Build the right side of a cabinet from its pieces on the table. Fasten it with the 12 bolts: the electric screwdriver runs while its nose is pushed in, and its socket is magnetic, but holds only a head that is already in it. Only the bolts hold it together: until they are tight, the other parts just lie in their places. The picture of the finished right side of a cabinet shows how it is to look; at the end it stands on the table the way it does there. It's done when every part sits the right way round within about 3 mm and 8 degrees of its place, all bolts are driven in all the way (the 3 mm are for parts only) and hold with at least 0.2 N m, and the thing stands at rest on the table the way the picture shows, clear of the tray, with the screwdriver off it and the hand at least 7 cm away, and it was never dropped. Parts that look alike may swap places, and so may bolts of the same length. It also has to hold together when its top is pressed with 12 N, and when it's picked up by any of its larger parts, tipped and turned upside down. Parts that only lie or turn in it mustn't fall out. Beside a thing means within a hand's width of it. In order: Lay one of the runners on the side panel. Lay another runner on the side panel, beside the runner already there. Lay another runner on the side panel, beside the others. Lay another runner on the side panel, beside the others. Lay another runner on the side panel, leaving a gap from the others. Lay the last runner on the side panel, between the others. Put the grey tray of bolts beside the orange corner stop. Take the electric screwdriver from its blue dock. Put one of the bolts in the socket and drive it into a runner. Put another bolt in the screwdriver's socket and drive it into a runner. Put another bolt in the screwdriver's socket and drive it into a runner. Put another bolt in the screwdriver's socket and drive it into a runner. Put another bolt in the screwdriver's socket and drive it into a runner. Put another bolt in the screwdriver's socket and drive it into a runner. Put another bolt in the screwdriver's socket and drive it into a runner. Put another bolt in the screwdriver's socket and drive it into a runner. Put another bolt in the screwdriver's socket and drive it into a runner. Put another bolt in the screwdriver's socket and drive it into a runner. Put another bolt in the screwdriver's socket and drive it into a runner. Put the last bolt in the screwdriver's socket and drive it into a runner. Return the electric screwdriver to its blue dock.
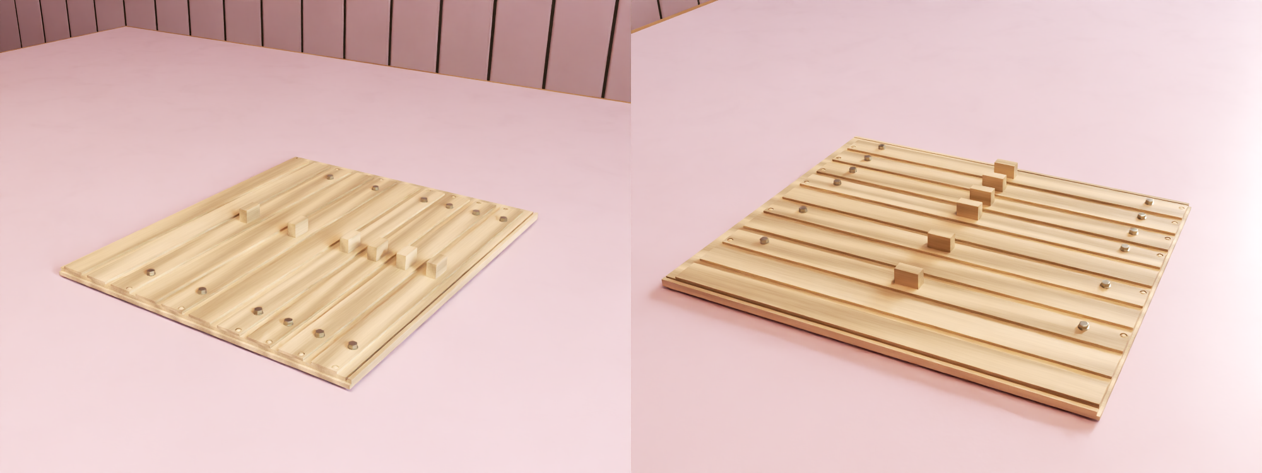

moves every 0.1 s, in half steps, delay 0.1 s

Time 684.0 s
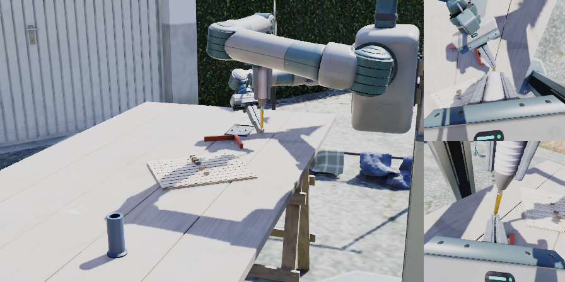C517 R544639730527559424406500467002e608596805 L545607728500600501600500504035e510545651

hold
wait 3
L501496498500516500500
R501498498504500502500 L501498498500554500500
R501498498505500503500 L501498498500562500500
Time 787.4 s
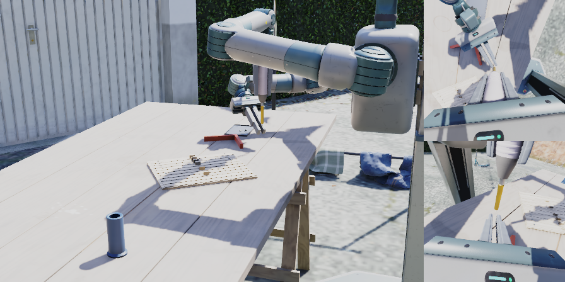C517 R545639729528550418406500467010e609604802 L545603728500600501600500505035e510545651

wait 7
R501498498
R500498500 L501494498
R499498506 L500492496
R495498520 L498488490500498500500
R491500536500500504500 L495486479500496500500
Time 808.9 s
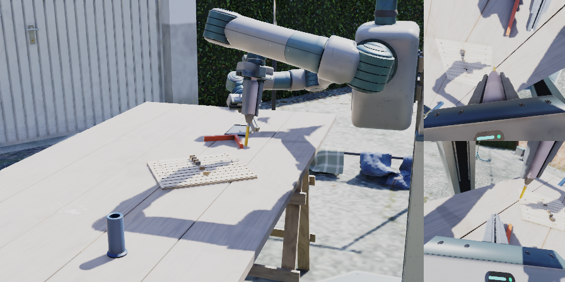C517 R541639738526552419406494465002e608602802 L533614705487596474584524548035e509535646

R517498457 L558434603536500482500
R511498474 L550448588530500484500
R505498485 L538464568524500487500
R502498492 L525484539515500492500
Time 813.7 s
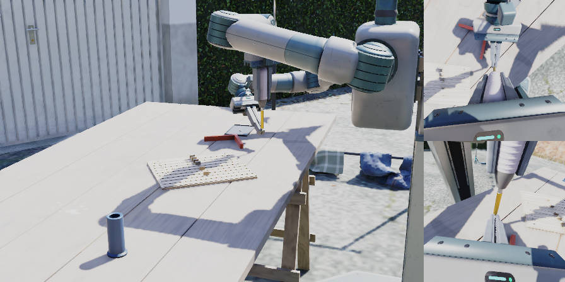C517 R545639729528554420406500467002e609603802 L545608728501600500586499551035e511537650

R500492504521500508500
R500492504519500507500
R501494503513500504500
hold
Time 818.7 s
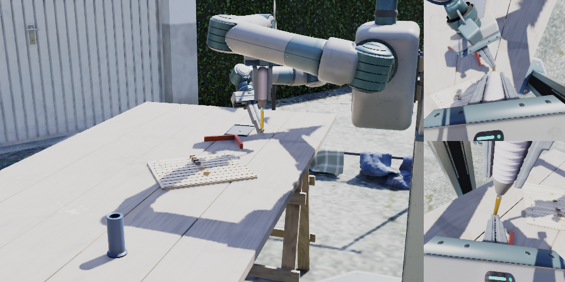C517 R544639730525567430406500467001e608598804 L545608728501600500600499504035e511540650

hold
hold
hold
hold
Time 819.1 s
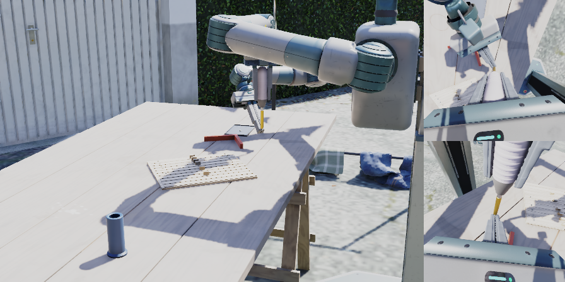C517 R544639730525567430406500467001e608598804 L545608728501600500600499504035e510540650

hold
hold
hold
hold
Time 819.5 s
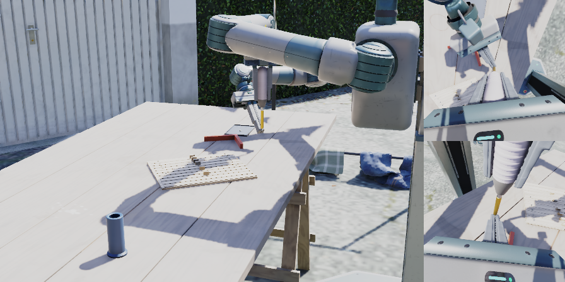C517 R544639730525567430406500467001e608598804 L545608728501600500600499504035e510540650

hold
R501498498502500501500 L502496496502526501500
R501498498505500503500 L502496496502566501500
L502498496500552500500
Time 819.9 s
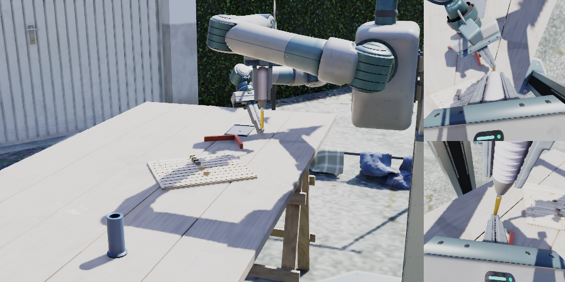C517 R544639730524567430406500467001e608597804 L545608728501600500600499502035e510540650

R502496496 L501496498500488500500
L503496499500418500500
L504496497500380500500e504476500
L504496497500366500500
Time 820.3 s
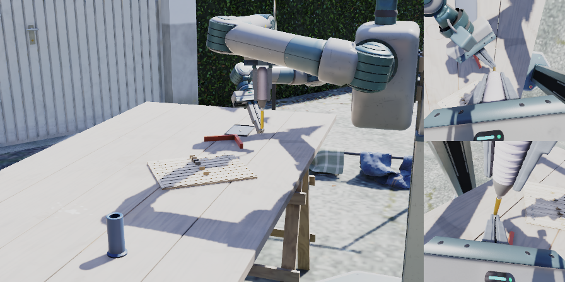C517 R544639730524569432406500467002e608597804 L545608728501600500600499497035e510540650

L504496497502364501500
L504498497502364501500
L503496499500364500500
L501496498500418500500
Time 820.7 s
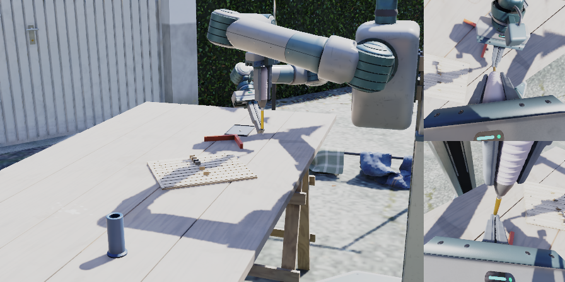C517 R544639730524569431406500467002e608597804 L545608728500600500573500569035e511535650

L502496496500504500500
L500498496503584499500
R501498498 L500498496501624498500
L499498497501634498500
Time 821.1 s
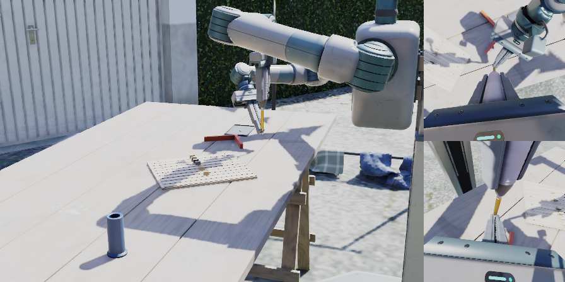C517 R544639730524569432406500467002e608597804 L545608728500600500560500580035e512534650

L501496498500636500500
L501496498500608500500
L502494496500566500500
hold
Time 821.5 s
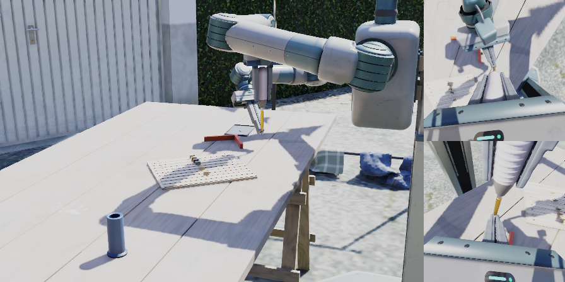C517 R544639730524569431406500467002e608597804 L545608728501600500599499516035e511539650

hold
hold
hold
hold
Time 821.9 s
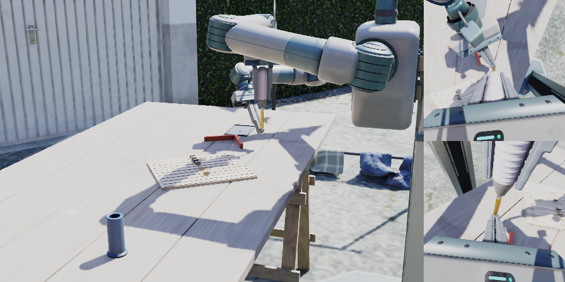C517 R544639730524569431406500467001e608597804 L545608728501600500600499505035e510540650

hold
hold
hold
hold
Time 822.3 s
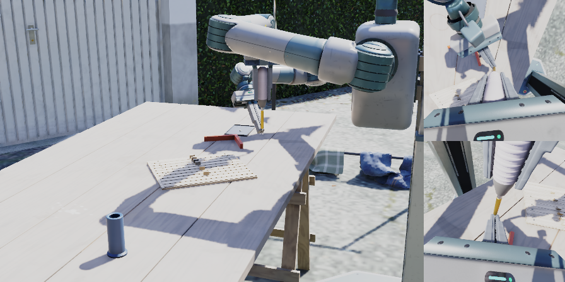C517 R544639730524569431406500467001e608597804 L545608728501600500600499505035e510540650

hold
hold
hold
hold
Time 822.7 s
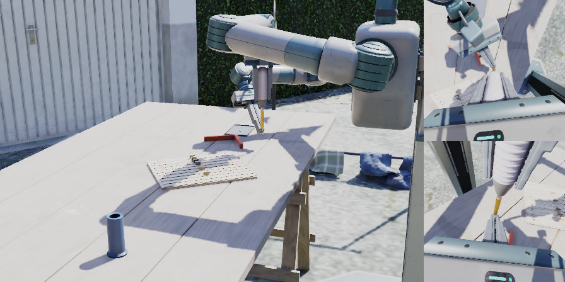C517 R544639730524569431406500467001e608597804 L545608728501600500600499505035e510540650

L502494496
L501490498
L501486498
R501498498498500499500 L501482498
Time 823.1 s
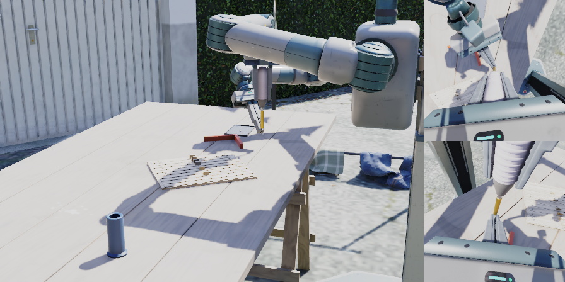C517 R544639730524569431406500467001e609597804 L545608728501600500600499505035e510540650

R502500496495500497500 L502478496
R503500495488500496500 L502476496
R503500495483500494500 L502480496
R503500495479500494500 L502484496
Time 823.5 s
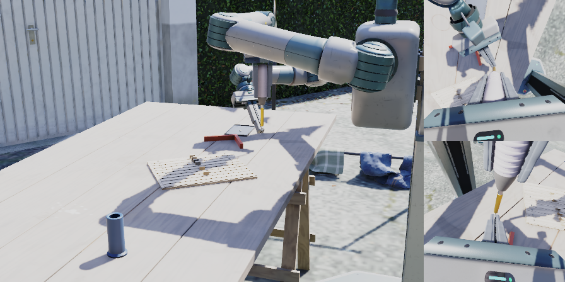C517 R544639730525567429406500467002e609597804 L545605728501600500600499505035e511538650

R504500493477500493500
R501500494477500493500
R503500495481500493500
R502498496487500496500
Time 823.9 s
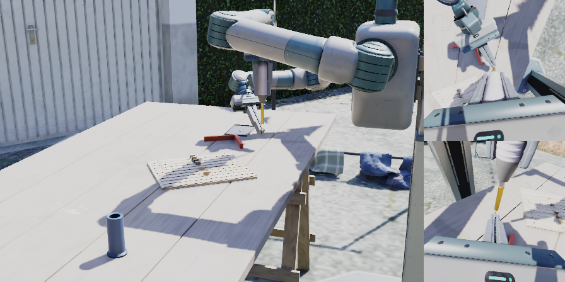C517 R545639729527556421406500467002e609601802 L545604728501600500600499505035e511537650

R502498496
hold
hold
hold
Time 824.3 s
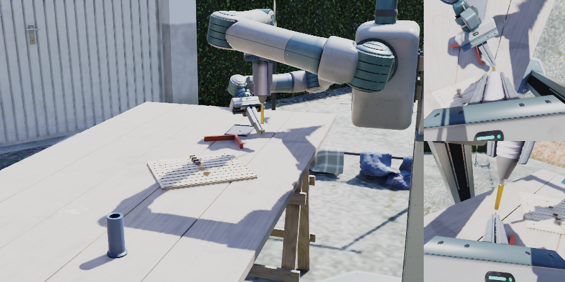C517 R545639729528550418406499467002e609603801 L545604728501600500600499505035e511537650

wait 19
L501500498
R502498501 L502508496
L502514496
L502516496
R502498501 L501512498
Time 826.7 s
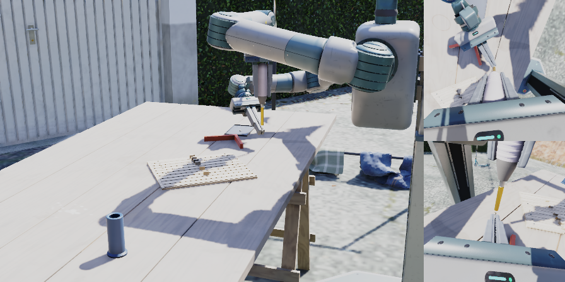C517 R545639729528550418406499467002e609603801 L545605728501600500600499505035e511538650

L501508498
L503504499
L503502499
R503496495
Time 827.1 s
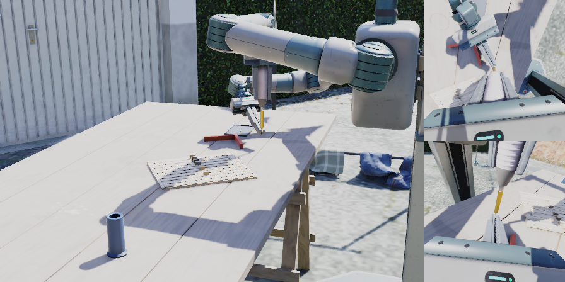C517 R545640730528550418406500467002e609603802 L545608728501600500600499505035e510540650

hold
R501494494498500499500
R501492494
hold
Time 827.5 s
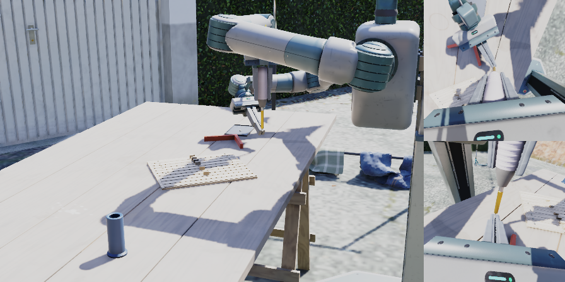C517 R545640730528551419406500467002e609603802 L545608728501600500600499505035e511540651

R504494493
R502496496505500503500
R503496499513500504500
R501494503521500506500
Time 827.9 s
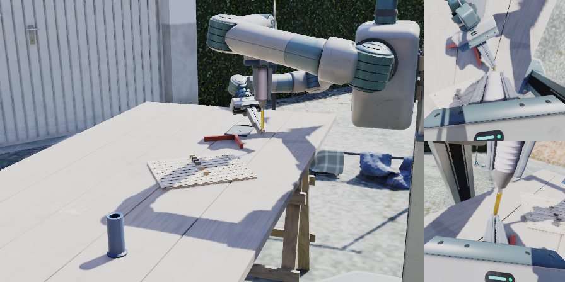C517 R545639729528551419406500467001e609603802 L545608728501600500600499505035e510540651

R500494504525500508500 L502496496
R499494506525500508500
R498496504522500509500
R499496502517500506500
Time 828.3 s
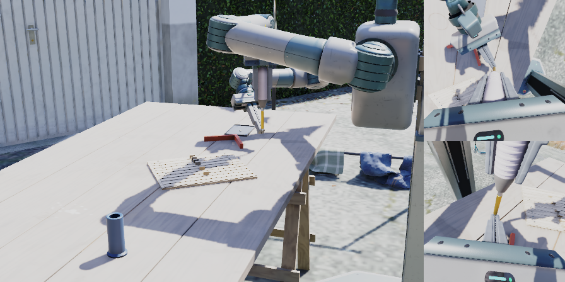C517 R545639730526563426406500467001e609599803 L545608728501600500600499505035e510540650

R499496502512500504500
R502498501
hold
hold
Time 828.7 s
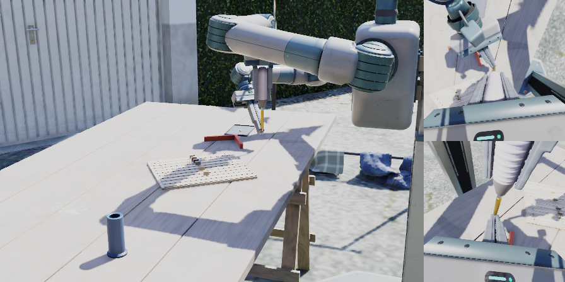C517 R544639730523569432405500467001e609597804 L545608728501600501600499505035e510540650

hold
hold
hold
hold
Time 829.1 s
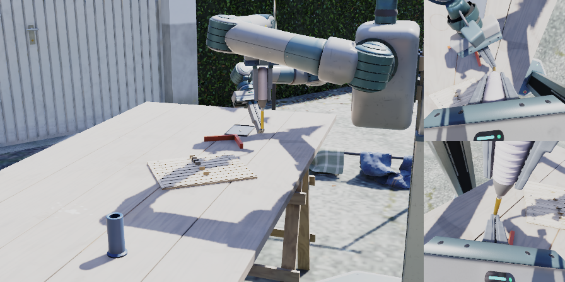C517 R545639730524569432406500467001e609597804 L545608728501600501600499505035e510540650

R501496498502500501500
hold
hold
hold
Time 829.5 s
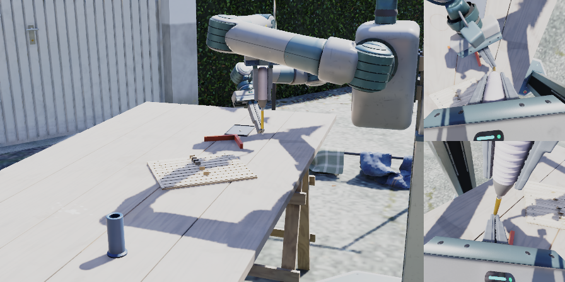C517 R545639730523570432406500467001e609597804 L545608728501600501600499505035e510540650

hold
R503498499 L502494496
R502498496
hold
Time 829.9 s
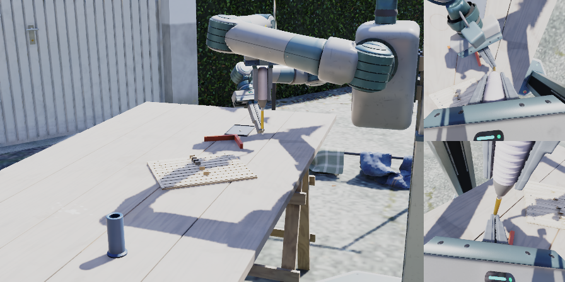C517 R545639730523570432405500467001e609597804 L545608728501600501600499505035e510540650

L501494498
L501494498
hold
hold
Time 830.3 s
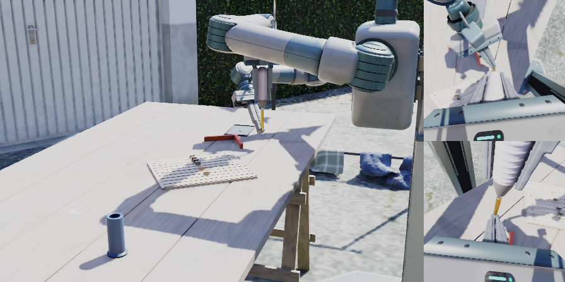C517 R545639730523570432405500467001e609597804 L545608728501600500600499505035e510540650

hold
hold
hold
hold
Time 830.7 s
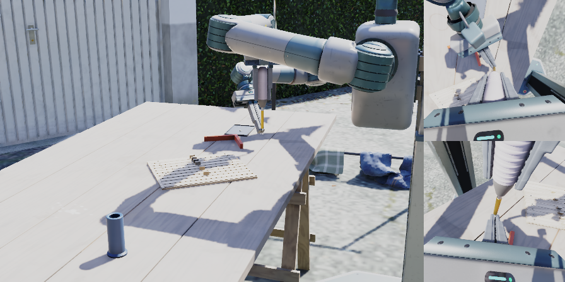C517 R545639730523570432405500467001e609597804 L545608728501600500600499505035e510540651

hold
hold
hold
hold
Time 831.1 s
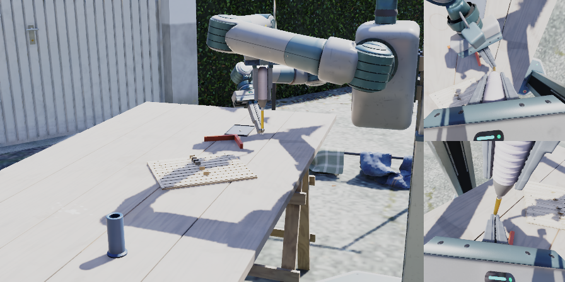C517 R545639730523570432405500467001e609597804 L545608728501600500600499505035e510540651

hold
hold
hold
hold
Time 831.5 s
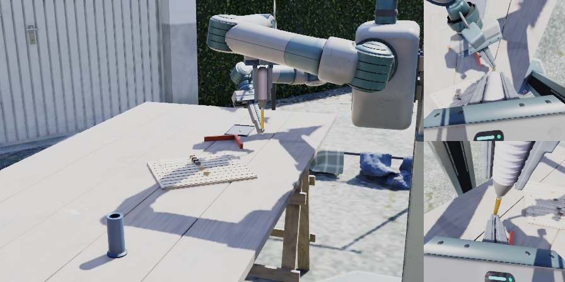C517 R545639730523570432405500467001e609597804 L545608728501600500600499505035e510540651

hold
L502494496
hold
hold
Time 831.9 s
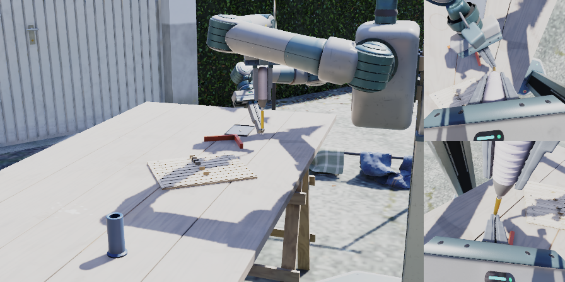C517 R545639730523570432405500467001e609597804 L545608728501600500600499505035e510540651

hold
hold
hold
hold
hold
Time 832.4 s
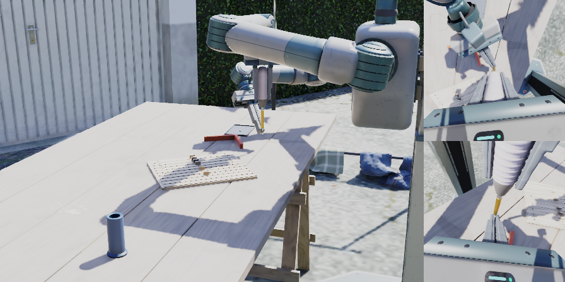C517 R545639730523570432405500467001e609597804 L545608728501600500600499505035e510540650

hold
hold
hold
hold
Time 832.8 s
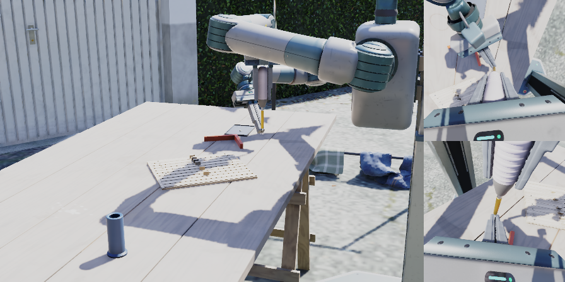C517 R545639730523570432405500467001e609597804 L545608728501600500600499505035e510540650

hold
hold
hold
hold
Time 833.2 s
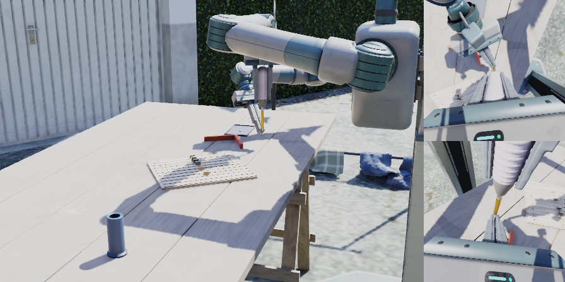C517 R545639730523570432405500467001e609597804 L545608728501600500600499505035e510540650

hold
hold
R502500496502500501514 L502498496
R501500498500500500509
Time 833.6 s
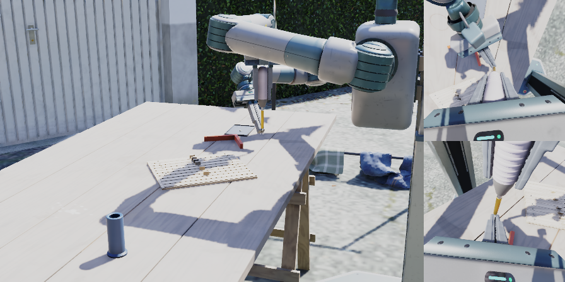C517 R545639730523570432405500467001e609597804 L545608728501600500600499505035e510540650

L502496496
R502498501500500500500 L501492498
R500498504 L499488497
R495498520 L494484490
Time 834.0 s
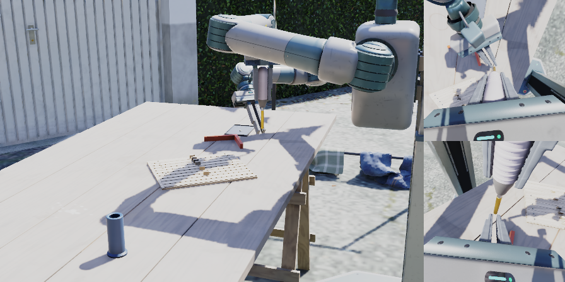C517 R545639730523570432405500467010e609597804 L545608728501600500600499505035e510540651

R487498536503500499500 L485480481502498501500
R481500556512506495500 L466484461502494501500
R478504572523512489503 L447490440500490500500
R479510588541524480500 L428500420500486500500
